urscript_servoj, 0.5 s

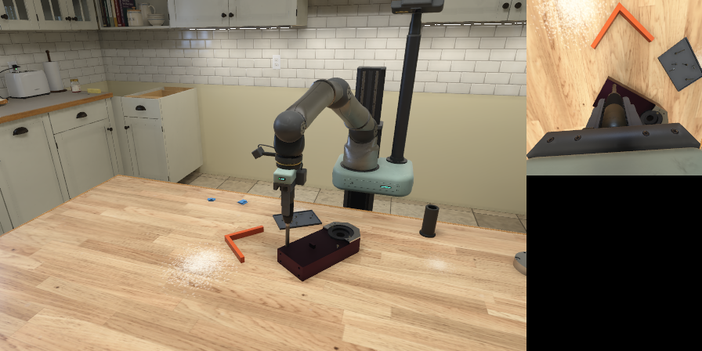R joints 15 54 10 47 -9 80 -97, 716 -133 169, 0 -1 -100, -100 0 0, 30. Torso joints 430. Base. Camera 1518 95 608, -87 -32 -38, -34 94 -2
servoj([0.2605, 0.9356, 0.1784, 0.8153, -0.1601, 1.3993, -1.6951])
rq_move(184)
set_torso([0.430])
set_base([0.000, 0.000, 0.0000])

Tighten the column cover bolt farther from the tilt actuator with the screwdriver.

servoj([0.2593, 0.9427, 0.1772, 0.8137, -0.1611, 1.3960, -1.6940])
rq_move(255)
